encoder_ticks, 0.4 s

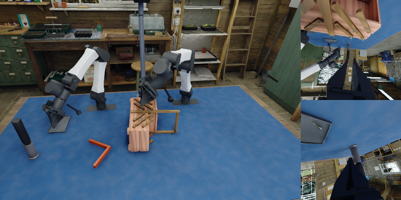R joints -39 -17 138 9 91 9, 326 -513 90, 58 -49 -65, 71 70 10, 1. L joints 37 26 54 60 54 -42, 407 -54 253, 8 -79 -61, 99 1 12, 15. Camera 1113 -134 744, -82 14 -55, 15 99 2
1599,1854,3620,2155,3080,2145,1,2468,2338,2660,2725,2668,1567,15

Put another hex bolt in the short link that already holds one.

1700,1830,3617,2079,2943,2074,0,2439,2313,2680,2695,2481,1348,15
